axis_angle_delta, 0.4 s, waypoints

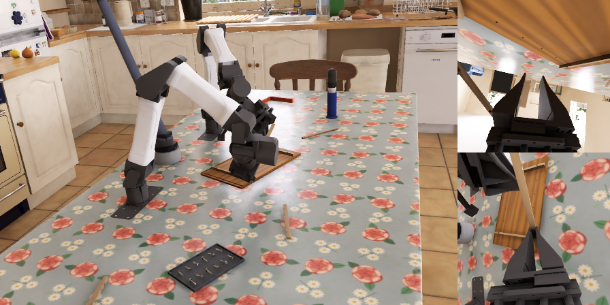R 377 -123 853, -11 74 -67, 96 -10 -27, 9. L 360 9 841, 71 -1 -70, -4 100 -6, 30. Camera 767 -1321 1389, -34 86 -38, 94 34 -7

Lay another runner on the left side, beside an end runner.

right position: -0.1 0.6 0.0; rotation: 0.75 0.66 -0.03 1.8; gripper: 0.5
left position: -0.1 -3.6 1.5; rotation: -0.65 -0.66 0.37 14.7
